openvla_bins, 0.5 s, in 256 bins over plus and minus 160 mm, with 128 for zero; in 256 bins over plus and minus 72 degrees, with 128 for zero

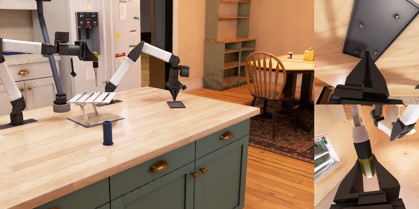R -332 -244 1855, 94 -1 34, -33 -24 91, 27. L 111 -32 2181, -6 91 42, -94 8 -32, 1. Camera 548, 0 -97 -25

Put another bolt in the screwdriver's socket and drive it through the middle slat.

130 129 131 128 127 128 59 126 125 125 127 129 128 0
